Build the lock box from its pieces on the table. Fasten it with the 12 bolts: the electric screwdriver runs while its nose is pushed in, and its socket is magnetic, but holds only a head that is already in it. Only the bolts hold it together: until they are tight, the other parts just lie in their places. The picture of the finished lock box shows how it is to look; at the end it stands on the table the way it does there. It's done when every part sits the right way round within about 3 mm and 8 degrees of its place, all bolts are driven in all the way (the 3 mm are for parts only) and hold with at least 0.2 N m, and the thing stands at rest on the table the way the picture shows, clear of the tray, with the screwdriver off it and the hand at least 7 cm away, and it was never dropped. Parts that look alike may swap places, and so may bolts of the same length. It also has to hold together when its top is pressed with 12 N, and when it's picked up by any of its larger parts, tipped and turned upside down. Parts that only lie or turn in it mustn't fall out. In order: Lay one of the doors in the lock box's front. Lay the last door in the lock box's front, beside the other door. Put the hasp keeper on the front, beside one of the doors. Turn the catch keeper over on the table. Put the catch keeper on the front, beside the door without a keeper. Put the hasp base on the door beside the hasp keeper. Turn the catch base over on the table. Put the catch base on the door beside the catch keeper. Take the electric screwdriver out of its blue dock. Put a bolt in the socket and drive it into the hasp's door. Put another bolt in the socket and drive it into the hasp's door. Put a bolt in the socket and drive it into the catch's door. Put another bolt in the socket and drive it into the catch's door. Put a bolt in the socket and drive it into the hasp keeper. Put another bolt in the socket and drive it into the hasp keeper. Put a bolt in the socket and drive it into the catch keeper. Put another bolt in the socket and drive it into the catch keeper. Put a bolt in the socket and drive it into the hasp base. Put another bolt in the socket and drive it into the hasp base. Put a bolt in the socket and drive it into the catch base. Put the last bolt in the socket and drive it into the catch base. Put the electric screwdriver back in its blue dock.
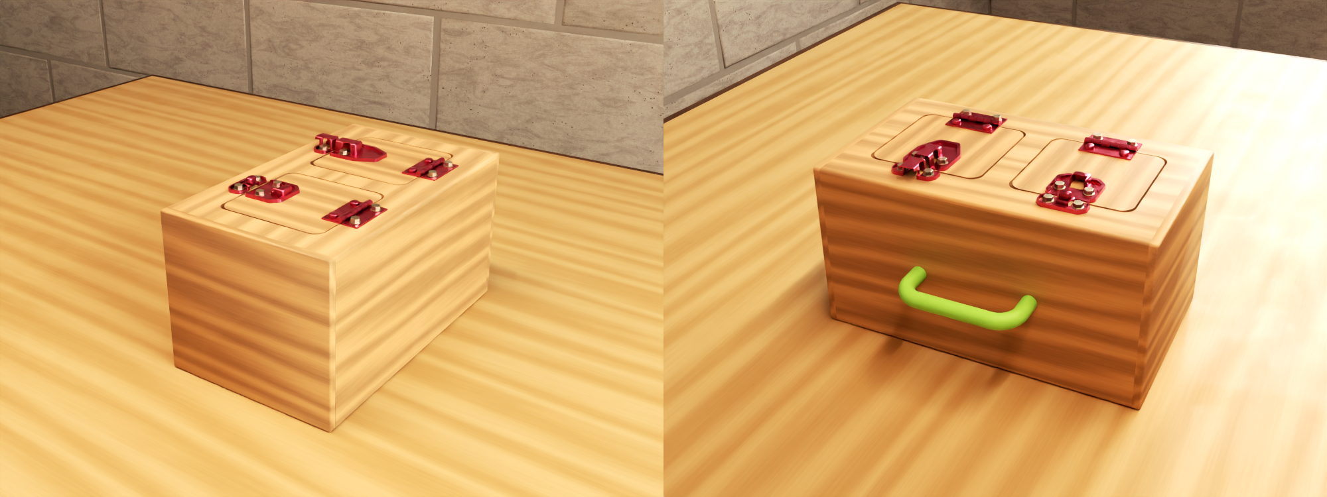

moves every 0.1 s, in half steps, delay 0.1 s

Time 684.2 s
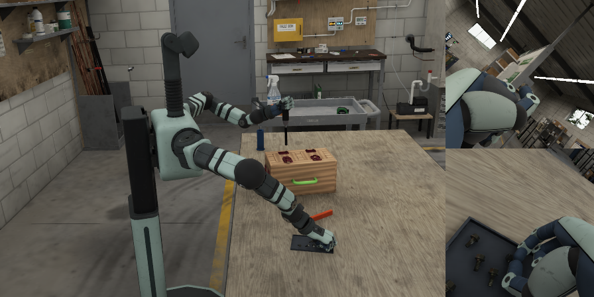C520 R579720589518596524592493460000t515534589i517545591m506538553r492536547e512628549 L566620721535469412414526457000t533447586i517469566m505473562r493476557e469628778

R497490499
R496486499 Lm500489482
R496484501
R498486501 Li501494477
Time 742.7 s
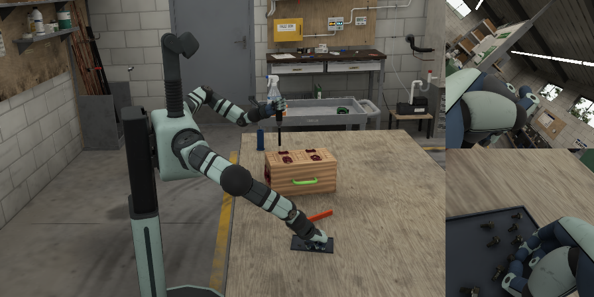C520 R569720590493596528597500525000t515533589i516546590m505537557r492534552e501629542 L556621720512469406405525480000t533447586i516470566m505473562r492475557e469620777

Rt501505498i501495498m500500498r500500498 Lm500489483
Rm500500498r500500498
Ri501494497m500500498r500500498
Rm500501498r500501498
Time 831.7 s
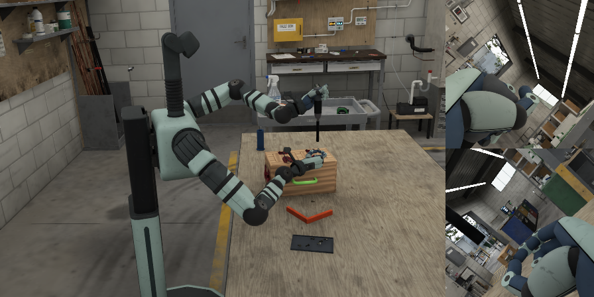C520 R588661675540479589591501459000t516534590i516545591m506538553r492536547e516678583 L597600668583470452458525413000t533447586i516470565m505473562r493475557e508605725

R496498501502506499500 L496522501
L496512501
hold
hold
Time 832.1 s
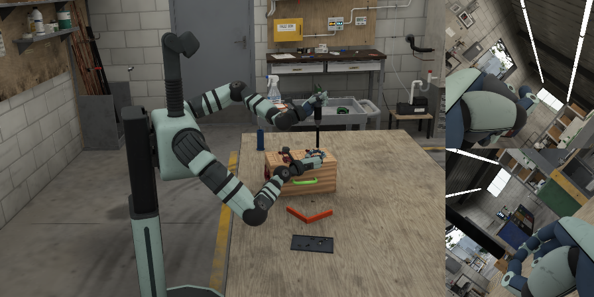C520 R588661675542479588590501457000t516534590i516545591m506538553r492536547e516679585 L597604668584470454460524412000t533447586i516470565m505473562r493475557e508606724

L498498501
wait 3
Lm500489483
hold
Rt500506496
hold
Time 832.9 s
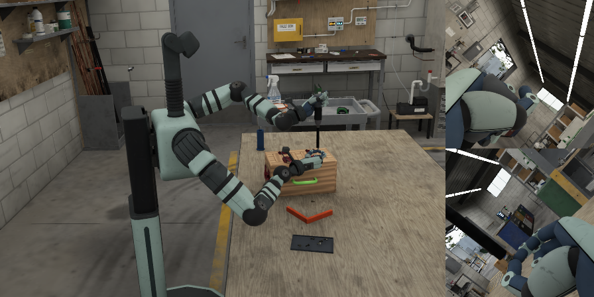C520 R588661675542479588590501457000t516534590i516545591m506538553r492536547e516679585 L597604668584470454460524412000t533447586i516470565m504473562r493475557e509606724

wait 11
Lm501489483
hold
Li501494477
hold
hold
hold
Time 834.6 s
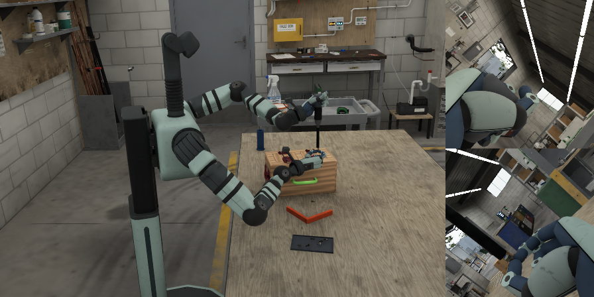C520 R588661675542479588590501457000t516534590i516545591m506538553r492536547e516679585 L597604668584470454460524412000t533447586i517470565m505473562r493475557e509606724

hold
Lr501488486
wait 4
R496498501499500498500
R496496501504500488500e494512513 Li500493477
R497496503510500480500
R497498503511500477500 Lm500489483
R499498503511500477500 Lr501488485
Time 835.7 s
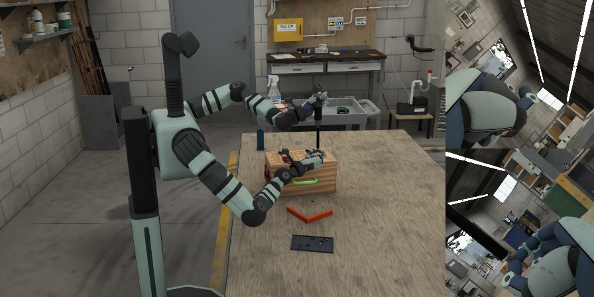C520 R588660675541473587590496457000t516534590i516545591m506538553r492536547e515681587 L597604668584470454460525412000t533447586i516470565m505473562r493475557e509606724

R499496503513500477500
R498496501511500477500
R496496501
R496496501503500495500
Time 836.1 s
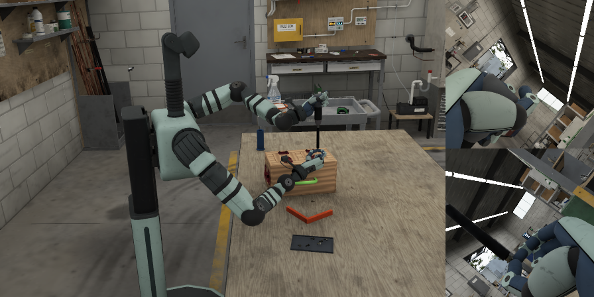C520 R588659675534458584588483456000t516534590i516545591m506538553r492536547e514683593 L597604668584470454460524412000t533447586i516470565m504473562r493475557e509606724

hold
R496496501500500500500
R498496501
hold
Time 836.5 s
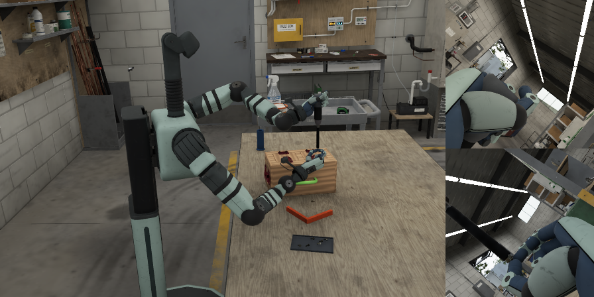C520 R588659675534458584588483456000t516534590i516545591m506538553r492536547e514683593 L597604668584470454460524412000t533447586i516470565m504473562r493475557e509606724

R499496503
R499496503
R499498503499500503500
R499498503497500505500
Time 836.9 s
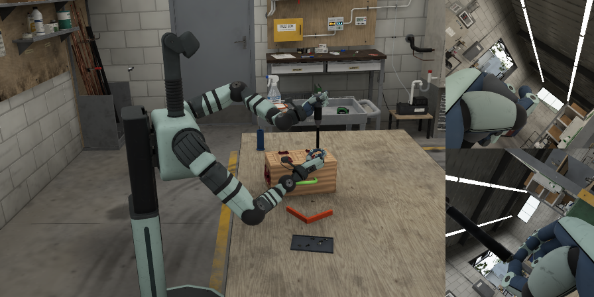C520 R588659676534458584588483456000t515534590i516545591m506538553r492536547e514683593 L597604668584470454460525412000t533447586i516470565m504473562r493475557e509606724

R499498503496500508500
R499498503493500511500
R496498501492500513500 L496496499498498501500
R493498498490500514500
